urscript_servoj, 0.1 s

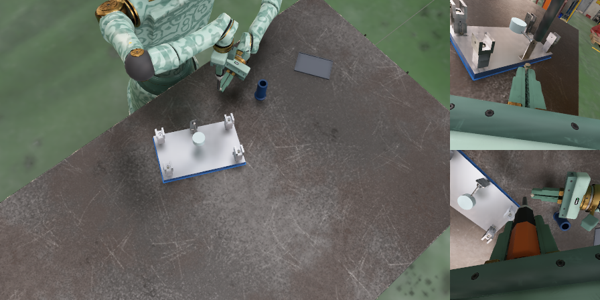R joints 125 21 -97 111 144 -101 87, 398 -38 290, 1 0 -100, -54 84 -1, 30. L joints 32 43 -62 124 -130 22 -12, 383 -11 108, 30 -92 -27, -92 -35 17, 3. Torso joints 275. Base. Camera 1129 -754 1795, -29 31 -90, 65 76 6
servoj([2.1826, 0.3584, -1.6858, 1.9389, 2.5111, -1.7710, 1.5136]) # right
rq_move(186) # right
servoj([0.5620, 0.7573, -1.0828, 2.1591, -2.2760, 0.3910, -0.2166]) # left
rq_move(249) # left
set_torso([0.275])
set_base([0.000, 0.000, 0.0000])

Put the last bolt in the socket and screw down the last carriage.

servoj([2.1844, 0.3582, -1.6850, 1.9384, 2.5139, -1.7720, 1.5136]) # right
rq_move(254) # right
servoj([0.5985, 0.7094, -1.1433, 2.1133, -2.2749, 0.2906, -0.3252]) # left
rq_move(255) # left
